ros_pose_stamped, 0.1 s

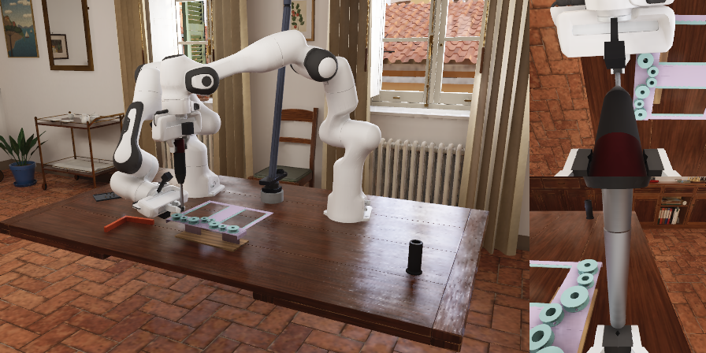R 591 -45 141, 0 98 -22, 100 0 0, 0. L 590 -32 352, 0 0 -100, -100 5 0, 37. Camera 1797 916 669, -85 -45 -27, -46 89 -1
right_pose: {position: {x: 0.5910, y: -0.0447, z: 0.1411}, orientation: {x: -0.551, y: -0.553, z: -0.441, w: 0.442}}
right_gripper: {position: 0.0001}
left_pose: {position: {x: 0.5904, y: -0.0324, z: 0.3520}, orientation: {x: -0.688, y: 0.725, z: 0.000, w: 0.003}}
left_gripper: {position: 0.0373}

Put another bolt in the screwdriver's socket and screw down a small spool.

right_pose: {position: {x: 0.5909, y: -0.0450, z: 0.1411}, orientation: {x: -0.551, y: -0.553, z: -0.441, w: 0.442}}
right_gripper: {position: 0.0000}
left_pose: {position: {x: 0.5894, y: -0.0323, z: 0.3530}, orientation: {x: -0.746, y: 0.666, z: 0.000, w: 0.003}}
left_gripper: {position: 0.0274}
